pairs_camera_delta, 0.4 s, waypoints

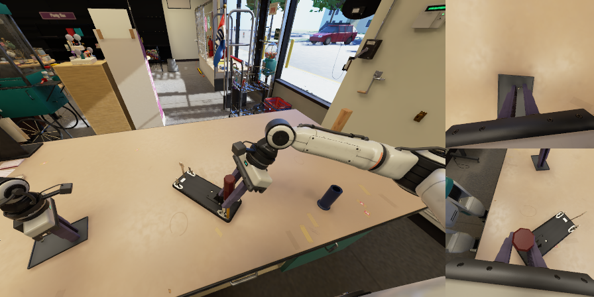R 7 158 468, -48 75 45, -26 -62 74, 30. L -517 297 513, -1 77 64, 73 44 -52, 17. Base. Head -14 40. Camera 572, 0 -77 -64

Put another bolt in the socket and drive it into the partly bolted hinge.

R: position x=+0 y=+1 z=+0 rotation rx=-0.1 ry=+0.1 rz=-0.2 grip=-30 | L: position x=+0 y=-5 z=-4 rotation rx=+0.0 ry=-2.1 rz=-2.1 grip=-8 | base forward=+0 left=+0 turn_left=+0.0
